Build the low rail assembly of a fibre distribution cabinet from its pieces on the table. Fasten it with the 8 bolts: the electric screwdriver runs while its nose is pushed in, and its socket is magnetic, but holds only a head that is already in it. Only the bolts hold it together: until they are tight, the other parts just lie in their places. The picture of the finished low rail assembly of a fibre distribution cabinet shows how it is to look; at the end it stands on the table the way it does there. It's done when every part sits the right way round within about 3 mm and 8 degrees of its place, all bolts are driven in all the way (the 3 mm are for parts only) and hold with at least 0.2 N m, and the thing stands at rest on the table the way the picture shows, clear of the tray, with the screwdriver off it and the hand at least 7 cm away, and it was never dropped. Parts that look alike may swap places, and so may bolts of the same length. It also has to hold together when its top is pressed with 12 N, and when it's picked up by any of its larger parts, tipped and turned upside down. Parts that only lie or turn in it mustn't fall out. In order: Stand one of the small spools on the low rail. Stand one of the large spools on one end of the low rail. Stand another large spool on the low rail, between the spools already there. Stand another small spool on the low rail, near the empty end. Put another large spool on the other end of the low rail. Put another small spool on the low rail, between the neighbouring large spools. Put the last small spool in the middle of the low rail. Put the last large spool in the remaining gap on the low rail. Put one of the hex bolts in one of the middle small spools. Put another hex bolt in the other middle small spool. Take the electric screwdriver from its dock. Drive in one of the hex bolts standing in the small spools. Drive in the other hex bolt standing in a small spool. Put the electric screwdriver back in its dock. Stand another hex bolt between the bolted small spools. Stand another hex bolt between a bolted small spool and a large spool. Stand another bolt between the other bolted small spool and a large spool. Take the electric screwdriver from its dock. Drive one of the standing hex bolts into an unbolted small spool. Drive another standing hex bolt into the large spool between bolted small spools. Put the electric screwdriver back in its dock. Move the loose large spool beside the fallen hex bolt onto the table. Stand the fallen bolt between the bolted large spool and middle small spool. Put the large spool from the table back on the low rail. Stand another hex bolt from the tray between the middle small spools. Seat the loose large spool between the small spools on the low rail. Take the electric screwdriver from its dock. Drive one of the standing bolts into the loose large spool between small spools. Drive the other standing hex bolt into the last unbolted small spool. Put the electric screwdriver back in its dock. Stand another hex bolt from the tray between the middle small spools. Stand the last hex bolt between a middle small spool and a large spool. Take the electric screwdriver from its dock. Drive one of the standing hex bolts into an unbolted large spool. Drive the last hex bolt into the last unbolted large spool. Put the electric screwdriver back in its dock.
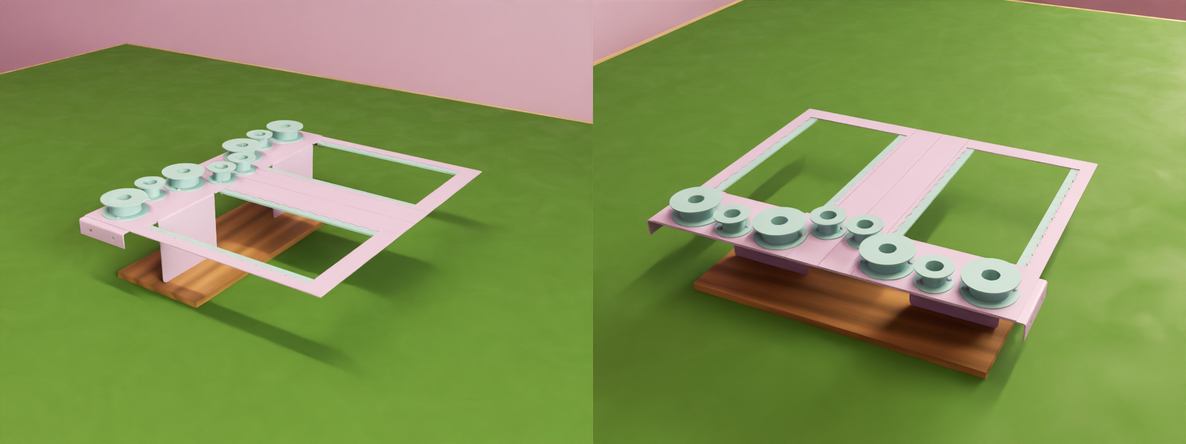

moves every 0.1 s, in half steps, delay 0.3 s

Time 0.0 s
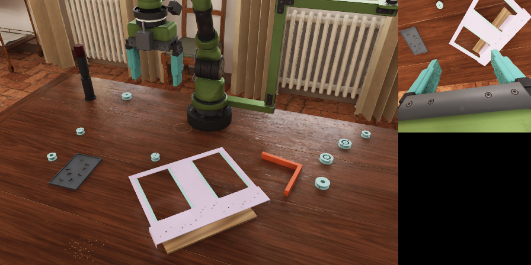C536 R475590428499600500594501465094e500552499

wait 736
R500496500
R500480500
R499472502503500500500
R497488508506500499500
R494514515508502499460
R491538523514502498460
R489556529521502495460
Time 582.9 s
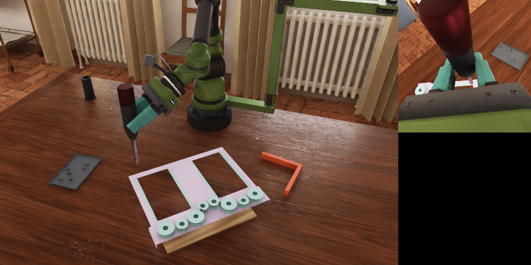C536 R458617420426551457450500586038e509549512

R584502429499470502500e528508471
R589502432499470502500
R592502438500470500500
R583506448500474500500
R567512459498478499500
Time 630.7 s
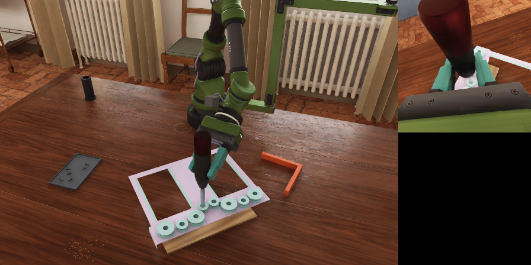C536 R500632392456551426414500551038e519554495

hold
hold
hold
R500508500
hold
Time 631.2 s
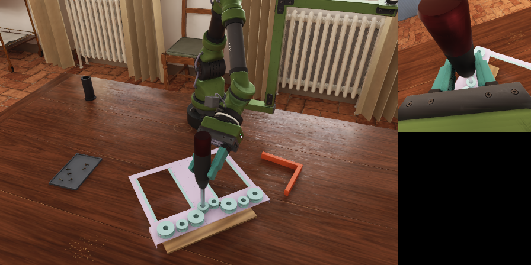C536 R500632392456550426414500551038e519554495

hold
R500508500
hold
hold
hold
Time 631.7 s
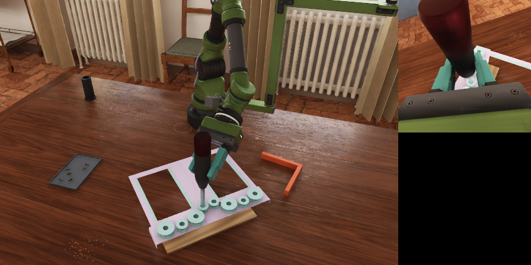C536 R500632392456550426414500551038e519554495

hold
hold
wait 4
Re474500489
hold
hold
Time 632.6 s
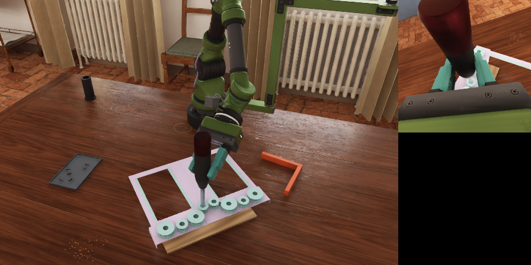C536 R500632392456550426414500551038e519554495

hold
hold
R500502500501498498500
R500494500501494498500
R500494500501494498500
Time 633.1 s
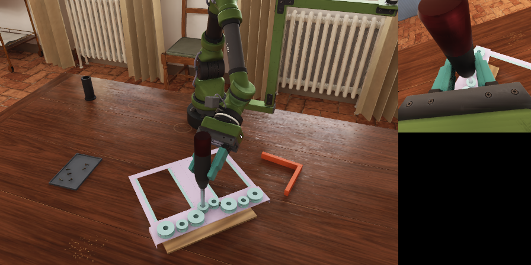C536 R500632392456550426414500551038e516554494

R502496501501494498500
R503496500
hold
R503494500
hold
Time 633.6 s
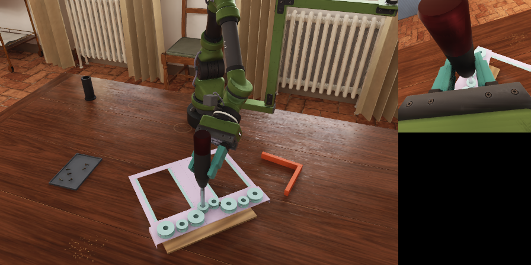C536 R500631392460551424412501547038e515553496

R502492501
R500490500
R500492500500500500500
R500494500
hold
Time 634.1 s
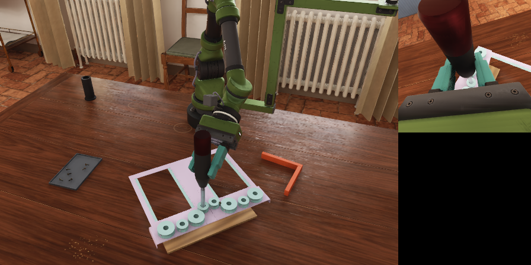C536 R500631392460551424412500547038e514553496

hold
hold
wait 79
R500492500
R500482500
R504476501
